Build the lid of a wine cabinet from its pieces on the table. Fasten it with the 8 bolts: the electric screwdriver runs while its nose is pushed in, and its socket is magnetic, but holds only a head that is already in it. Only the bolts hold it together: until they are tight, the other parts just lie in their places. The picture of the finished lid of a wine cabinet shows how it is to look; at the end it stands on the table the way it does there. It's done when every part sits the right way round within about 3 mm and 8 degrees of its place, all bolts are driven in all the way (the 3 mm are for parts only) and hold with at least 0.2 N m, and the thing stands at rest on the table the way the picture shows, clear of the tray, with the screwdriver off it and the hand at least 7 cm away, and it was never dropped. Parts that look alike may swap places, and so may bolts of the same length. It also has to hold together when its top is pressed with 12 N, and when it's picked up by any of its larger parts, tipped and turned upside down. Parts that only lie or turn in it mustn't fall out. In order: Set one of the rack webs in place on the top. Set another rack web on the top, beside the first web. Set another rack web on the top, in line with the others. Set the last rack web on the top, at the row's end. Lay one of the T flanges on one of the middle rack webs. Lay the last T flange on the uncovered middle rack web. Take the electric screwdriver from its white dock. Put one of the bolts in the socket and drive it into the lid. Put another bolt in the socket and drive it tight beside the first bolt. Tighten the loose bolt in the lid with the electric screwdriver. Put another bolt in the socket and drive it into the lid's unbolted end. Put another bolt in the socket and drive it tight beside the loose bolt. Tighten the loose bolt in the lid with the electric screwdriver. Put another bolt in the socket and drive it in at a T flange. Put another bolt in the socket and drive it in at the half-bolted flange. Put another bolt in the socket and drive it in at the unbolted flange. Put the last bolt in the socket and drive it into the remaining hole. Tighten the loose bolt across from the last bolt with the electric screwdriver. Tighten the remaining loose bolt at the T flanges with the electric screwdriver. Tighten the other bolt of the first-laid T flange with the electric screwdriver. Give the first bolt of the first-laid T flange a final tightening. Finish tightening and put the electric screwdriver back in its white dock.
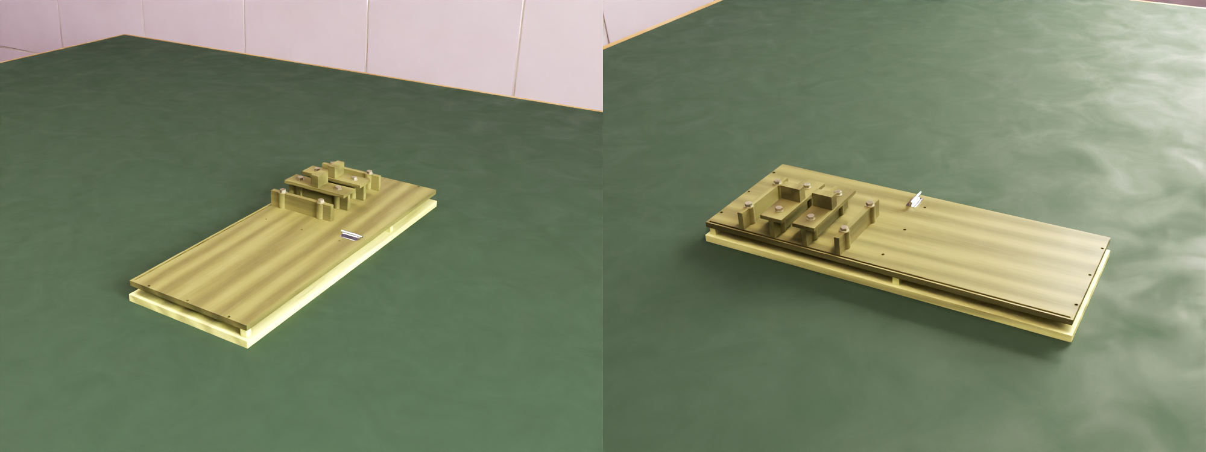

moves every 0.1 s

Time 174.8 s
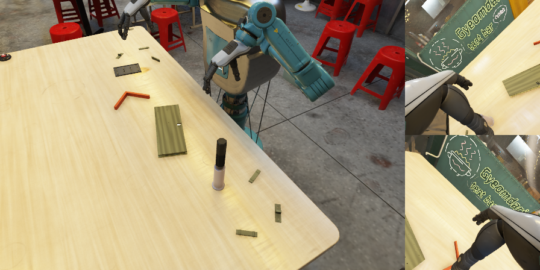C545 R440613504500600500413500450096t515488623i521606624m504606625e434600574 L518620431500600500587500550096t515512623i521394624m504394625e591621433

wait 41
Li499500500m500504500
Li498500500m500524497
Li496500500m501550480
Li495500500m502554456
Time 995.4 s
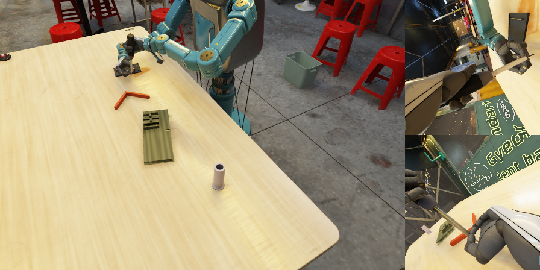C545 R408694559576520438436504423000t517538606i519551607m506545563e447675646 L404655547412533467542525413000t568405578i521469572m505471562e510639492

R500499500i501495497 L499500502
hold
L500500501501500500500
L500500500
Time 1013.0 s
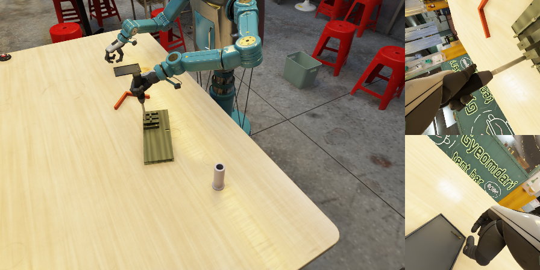C545 R375700598489599494409487460004t518533606i518560608m507543574e442670671 L434660461456543421586496450000t567405578i521469572m505471562e544617477

L500503500
L500501500
L500501501
L500501501
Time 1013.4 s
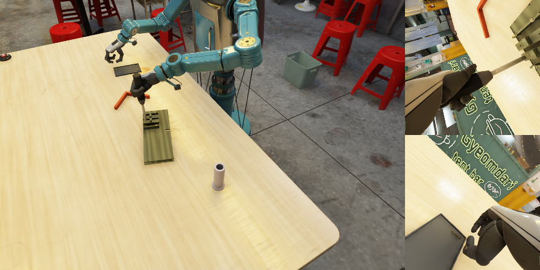C545 R375700598489599494409487460004t518533606i518560608m507543574e442670671 L434661461456543421586496450000t567405578i521469572m505471562e544618477

L500501500
L500501500
hold
L500501501
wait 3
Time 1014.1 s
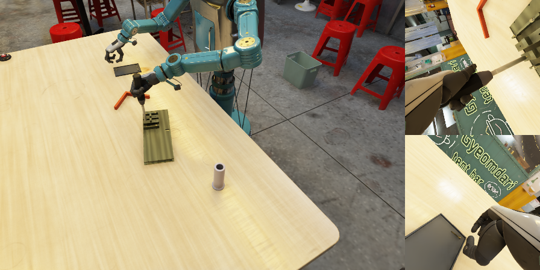C545 R375700598489599494409487460004t518533606i518560608m507543574e442670671 L434662461456543421586496450000t567405578i521469572m505471562e544618477

hold
hold
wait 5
L500501500
L500502499
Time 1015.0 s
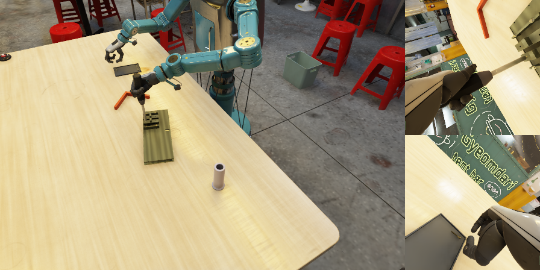C545 R375700598489599494409487460004t518533606i518560608m507543574e442670671 L434662461456543421586496450000t567405578i521469572m505471561e544618477

L500504499
L500505499
L499505500
L499505500
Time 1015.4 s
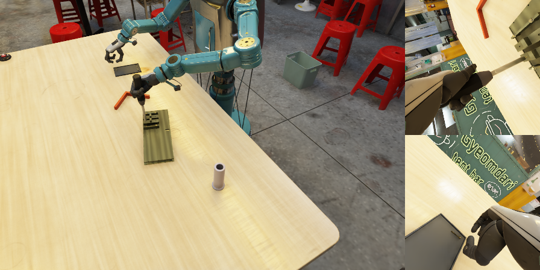C545 R375700598489599494409487460004t518533606i518560608m507543574e442670671 L433663461456543421586496450000t567405578i521469572m505471561e543619477

L500505500
L500505500
L500505500
L500505499
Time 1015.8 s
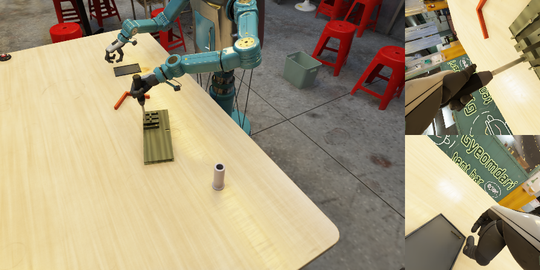C545 R375700598489599494409487460004t518533606i518560608m507543574e442670671 L433663461456544421586496450000t567405578i521469572m505471561e543619477

hold
hold
hold
hold
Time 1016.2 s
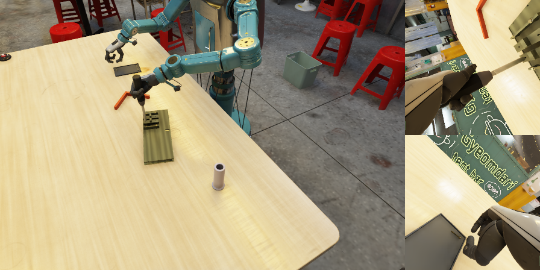C545 R375700598489599494409487460004t518533606i518560608m507543574e442670671 L433663461456544421586496450000t567405578i521469572m505471561e543619477

hold
hold
hold
hold
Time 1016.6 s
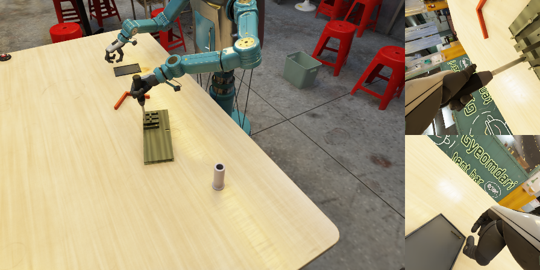C545 R375700598489599494409487460004t518533606i518560608m507543574e442670671 L433663461456544421586496450000t567405578i521469572m505471561e543619477

hold
hold
hold
hold
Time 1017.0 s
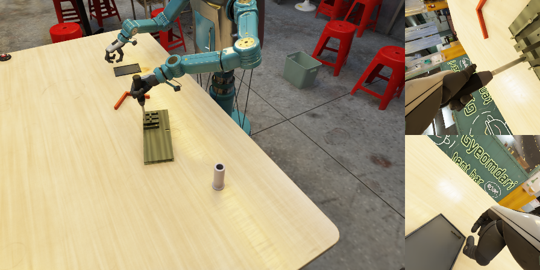C545 R375700598489599494409487460004t518533606i518560608m507543574e442670671 L433663461456544421586496450000t567405578i521469572m505471561e543619477

hold
hold
hold
hold
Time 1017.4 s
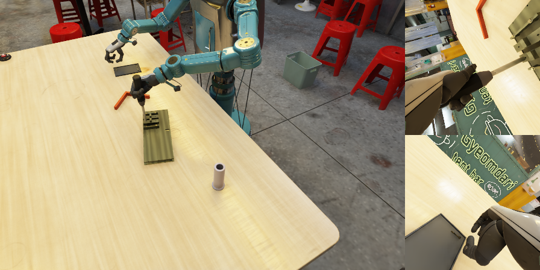C545 R375700598489599494409487460004t518533606i518560608m507543574e442670671 L433663461456544421586496450000t567405578i521469572m505471561e543619477

hold
hold
hold
hold
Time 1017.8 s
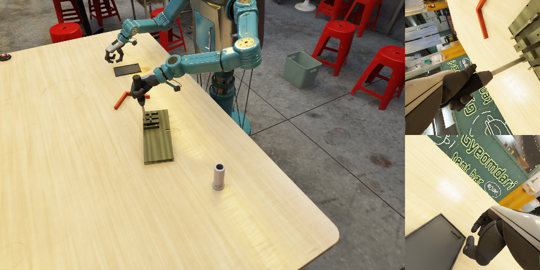C545 R375700598489599494409487460004t518533606i518560608m507543574e442670671 L433663461456544421586496450000t567405578i521469572m505471561e543619477

hold
hold
hold
hold
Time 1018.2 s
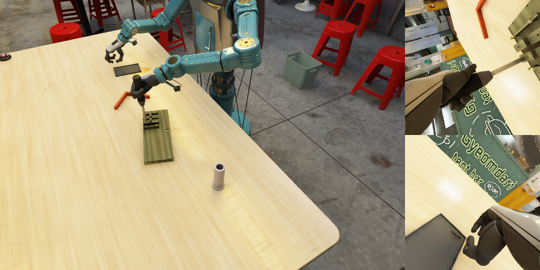C545 R375700598489599494409487460004t518533606i518560608m507543574e442670671 L433663461456544421586496450000t567405578i521469572m505471561e543619477

hold
hold
hold
hold
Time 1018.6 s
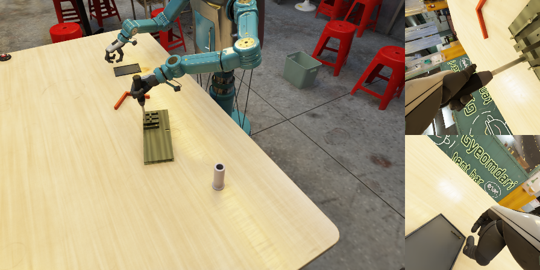C545 R375700598489599494409487460004t518533606i518560608m507543574e442670671 L433663461456544421586496450000t567405578i521469572m505471561e543619477

hold
hold
hold
hold
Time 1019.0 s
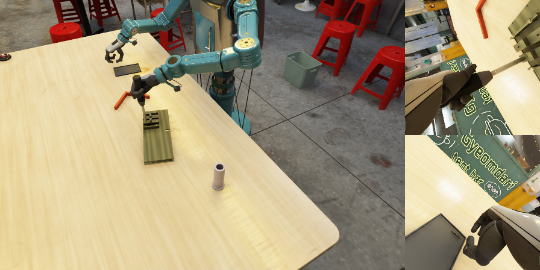C545 R375700598489599494409487460004t518533606i518560608m507543574e442670671 L433663461456544421586496450000t567405578i521469572m505471561e543619477

hold
hold
hold
hold
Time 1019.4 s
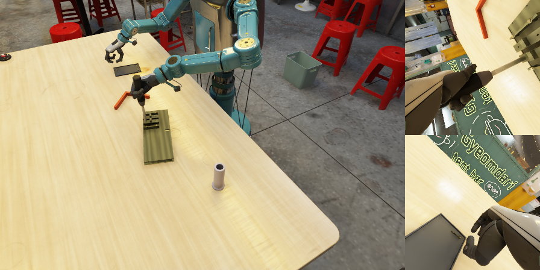C545 R375700598489599494409487460004t518533606i518560608m507543574e442670671 L433663461456544421586496450000t567405578i521469572m505471561e543619477

hold
hold
hold
hold
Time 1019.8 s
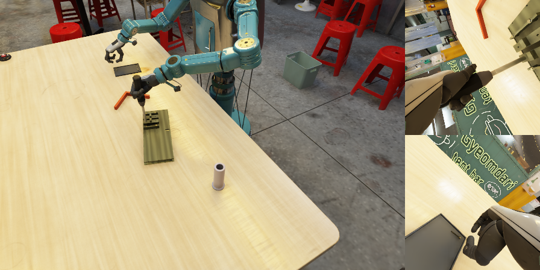C545 R375700598489599494409487460004t518533606i518560608m507543574e442670671 L433663461456544421586496450000t567405578i521469572m505471561e543619477

hold
hold
hold
hold
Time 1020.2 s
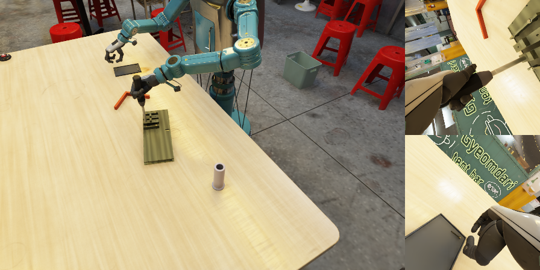C545 R375700598489599494409487460004t518533606i518560608m507543574e442670671 L433664461456544421586496450000t567405578i521469572m505471561e543619477

hold
hold
hold
hold
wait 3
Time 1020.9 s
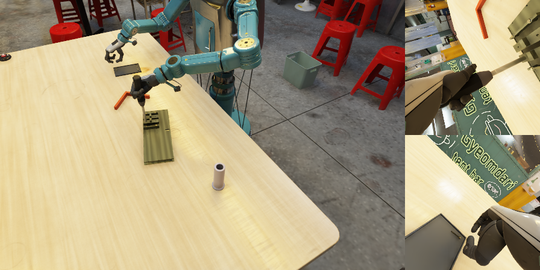C545 R375700598489599494409487460004t518533606i518560608m507543574e442670671 L433664461456544421586496450000t567405578i521469572m505471561e543619477

hold
hold
hold
hold
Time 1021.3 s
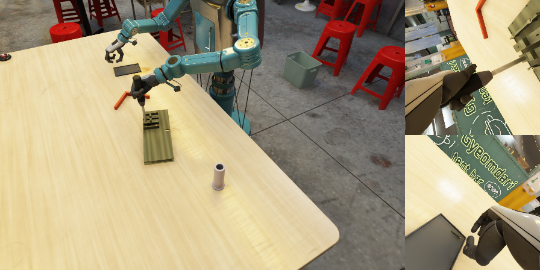C545 R375700598489599494409487460004t518533606i518560608m507543574e442670671 L433664461456544421586496450000t567405578i521469572m505471561e543619477

hold
R501502497 L501501500
R503507492 L501500501
R505512489 L501499501
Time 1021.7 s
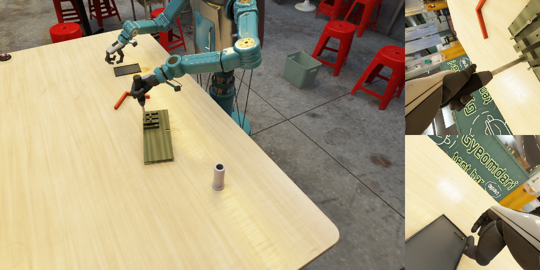C545 R376702596489599494409487460004t518533606i518560608m507543574e442670670 L434663461456543421586496450000t567405578i521469572m505471561e544619477

R504516490501500500500 L500498501
R503516493 L499498505497500500500
R501513497 L497496513490500498500
R501508500 L496496521484500497500
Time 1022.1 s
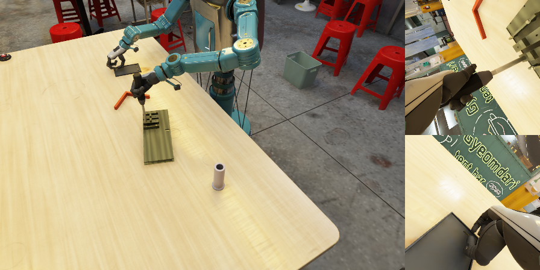C545 R377708594489599495409488460004t518533606i518560608m507543574e444672667 L433662464457536418586490450000t567405578i521469572m505471561e542619477

R500504500 L495497524482500497500
L496499524483500497500
L496499523483500497500e480504503
L496500523483500497500
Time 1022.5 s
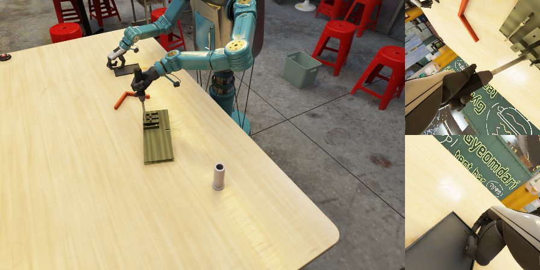C545 R377709594489599495409488460004t518533606i518560608m507543574e444672667 L431661474458516411585474455000t567405578i521469572m505471561e535622478

R500500501 L496500523484500497500
L497500520487500498500
L498500515491500498500
L498499509494500499500
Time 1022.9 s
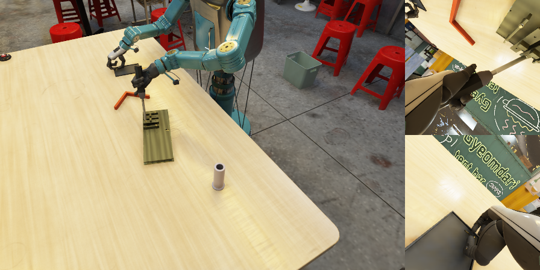C545 R377708594489599495409488460004t518533606i518560608m507543574e444673667 L430661481458502409584464460000t567405578i521469572m505471561e528624480

L499496505
L499493504
L499489504
L499490504
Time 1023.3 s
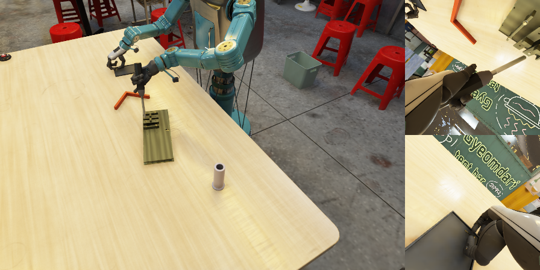C545 R377708594489599495409488460004t518533606i518560608m507543574e444673667 L430658483458500409584464460000t567405578i521469572m505471561e527624480

L500494502
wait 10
L500499501
hold
hold
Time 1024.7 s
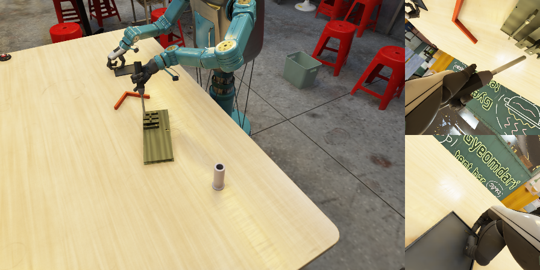C545 R377709594489599495409488460004t518533606i518560608m507543574e444673667 L430657483458500409584464460000t567405578i521469572m505471561e527623480

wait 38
R500501500
hold
hold
R501502501
R503502501
R504502502
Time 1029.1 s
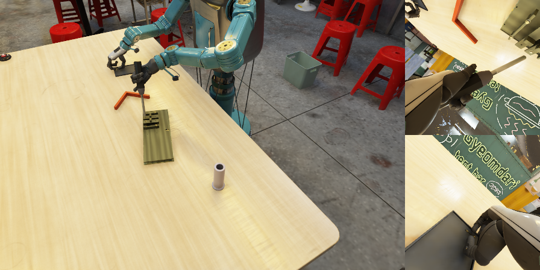C545 R377709594489599495409487460004t518533606i518560608m507543574e445673667 L430657483458500409584464460000t567405578i521469572m505471561e527623480

R505502502
R504502502t500505500i501495500
R503501502
Rt500503501i501495500
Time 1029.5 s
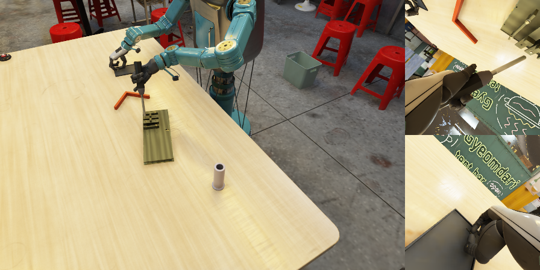C545 R379709595489599495409488460000t518538606i519556608m507543574e446673668 L430657483458500409584464460000t567405578i521469572m505471561e527623480

Ri500495500
Rt500501501i500495500
hold
Rt500498500i500499499
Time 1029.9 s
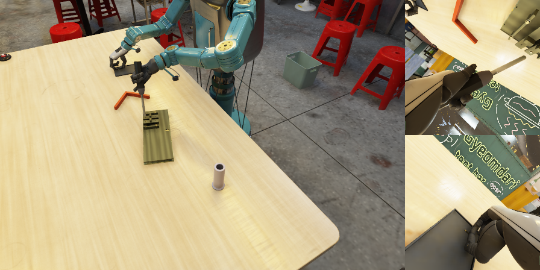C545 R379709595489599495409488460000t518539607i519552609m507543574e446673669 L430657483458500409584464460000t567405578i521469572m505471561e527623480

Rt500501499i500498498
Rt500502498i501497498m500500497
hold
Rt500503499m500500497
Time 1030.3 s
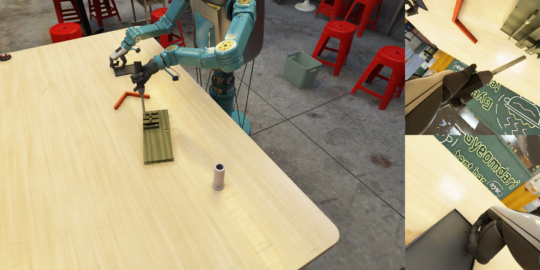C545 R379709595489599495409488460000t518539605i520551607m507544571e446673669 L430657483458500409584464460000t567405578i521469572m505471561e527623480

Rm500500497e512509489
Rm500500497
Rm500500497
Ri500496498m500500497
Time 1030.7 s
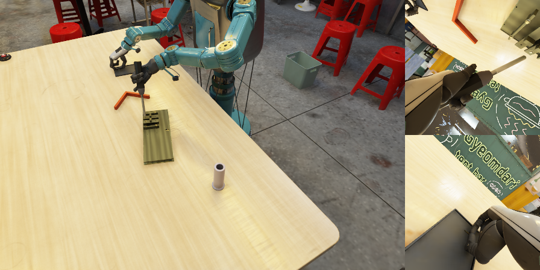C545 R379709595489599495409488460000t518539606i520552608m507544568e449676666 L430657483458500409584464460000t567405578i521469572m505471561e527623480

Rm500500497
Rm500500497
hold
Rm500501498
R500499500
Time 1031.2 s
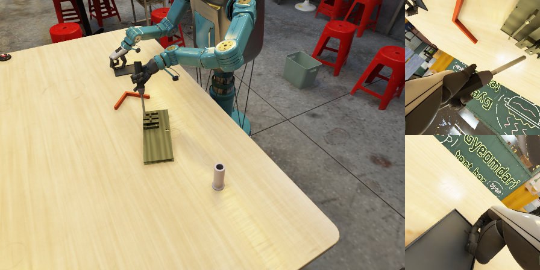C545 R379709595489599495409488460000t518539606i519551608m507544564e449676666 L430657483458500409584464460000t567405578i521469572m505471561e527623480

R500497500i501497498
R500494500
R500492501t501503498
R500490501
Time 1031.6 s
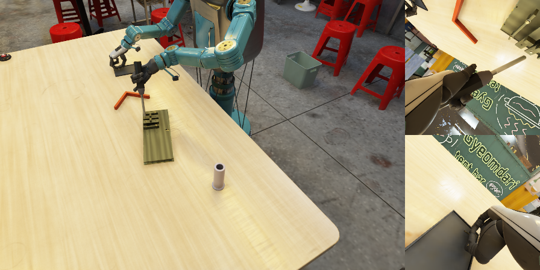C545 R379707595489599495409488460000t518539606i520551608m507545563e448675666 L430657483458500409584464460000t567405578i521469572m505471561e527623480

R500489500
hold
R500498500
R500500500
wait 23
Rt501504498
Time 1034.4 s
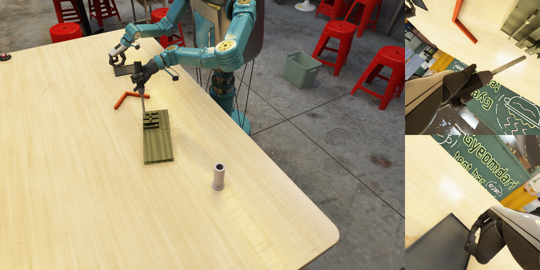C545 R379705595489599495409488460000t518539606i520551608m507545563e448675666 L430657483458500409584464460000t567405578i521469572m505471561e527623480

R500498500i500497499 L500499500
R501493499502498501500 L500495500
R502488498503495503500 L500490500501500499500
R504487496505493505500 L499485499502501498500e502487498
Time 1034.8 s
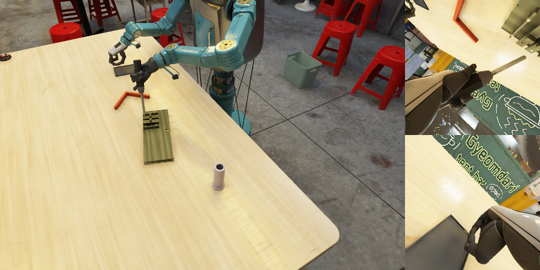C545 R379701594486599497412486455000t518539606i519551608m507545563e447674666 L430654483458501409584463460000t567405578i521469572m505471561e527622480

R506489494507491507500 L498482499504502498500
R509491492507490507500 L496482500507504497500
R510493492507490507500 L494484502509505495500
R511494491508490507500 L491486505510505495500
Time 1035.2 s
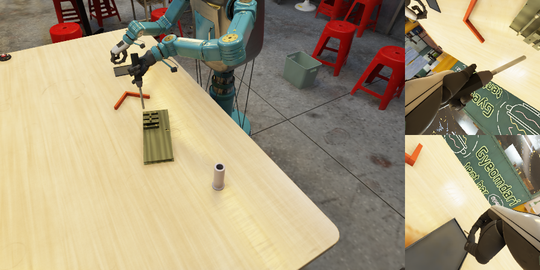C545 R383698591476597505420483442000t518539606i519551608m507545563e445673667 L427648483453512413580463452000t567405578i521469572m505471561e529616479

R511495490508490507500 L489489509510505495500
R512497489507490507500 L489491512510506495500
R513499488507490507500 L489493514510506495500
R513499488507489506500 L489495515510505495500
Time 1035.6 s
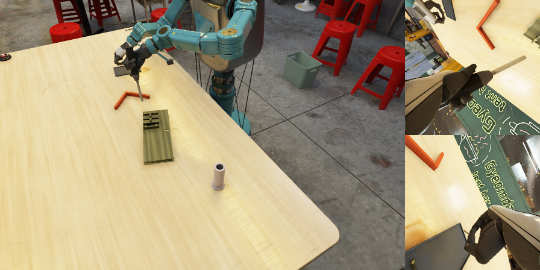C545 R387697587465593511432482429000t518539606i519551608m507545563e445673666 L422646489448527419573466441000t567405578i521469572m505471561e527611479

R513499488507489506500 L488496516510505495500
R514501487507490507500 L487497516509506495500e488488504
R516502486508490507500 L487498517509506495500
R516502486508490507500 L487500517510506495500
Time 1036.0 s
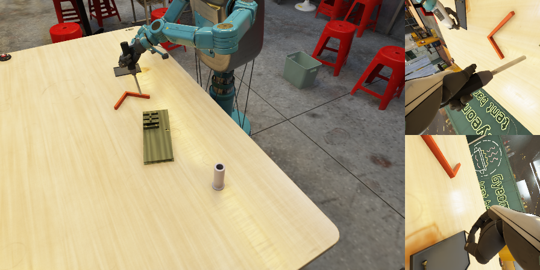C545 R393697582454587515445485418000t518539606i519551608m507545563e444673664 L417645496444540428566469431000t567405578i521469572m505471561e522607481

R516502486507490507500 L487501518510506495500
R517502486507490507500 L487502519510505495500
R517502486507490507500 L487503520510505495500
R517502486507490507500 L487504521510506495500
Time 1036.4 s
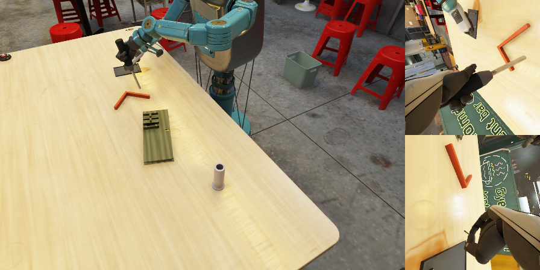C545 R399697576443580516459489410000t518539606i519551608m507545563e445674661 L411647504442554439558475423000t567405578i521469572m505471561e516605483

R517503485507490507500 L487505521510506495500
R517503485508490506500e498499491 L488506521510506495500
R517503485508490506500 L488507521510505495500
R517503484507489507500 L488508520509505495500e484499510
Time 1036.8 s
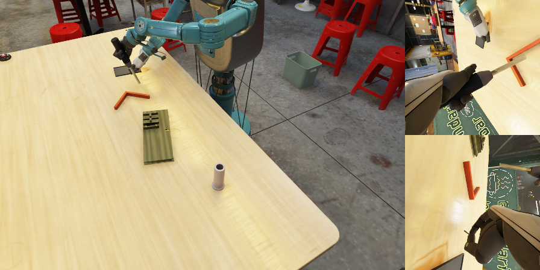C545 R406698570433572516473496404000t518539606i519551608m507545563e445674657 L406651513442565451551482416000t567405578i521469572m505471561e510605486

R518504484507489507500 L488509520509506495500
R519504484507490507500 L489510520510506495500
R519504485508490507500 L490512521510506495500
R519503484507490507500 L491511520510506495500
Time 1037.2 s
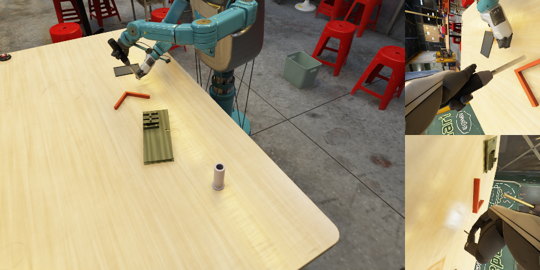C545 R414699563424563512488504401000t518539606i519551608m507545563e446674653 L401656522443575466542491410000t567405578i521469572m505471561e504608491

R520504484507490507500 L492512520509506495500
R521504483507490506500 L492513518509505495500
R521504482508490506500 L493515516509505495500
R521504481508490507500e500500482 L496516512508505495500
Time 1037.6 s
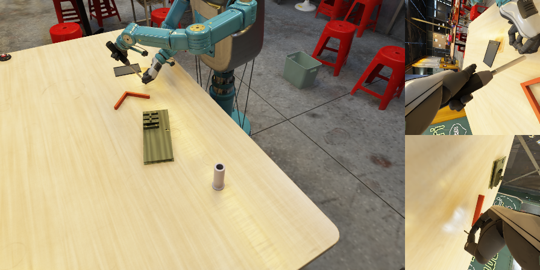C545 R422701555416555507501515401000t518539606i519551608m507545563e447674647 L398662530446582480535500406000t567405578i521469572m505471561e498615495

R521503481507490507500 L498515510507504496500
R519503484506491506500 L499514507506503497500
R516501486505492504500 L500511504505503498500
R511501490504495503500 L502510503
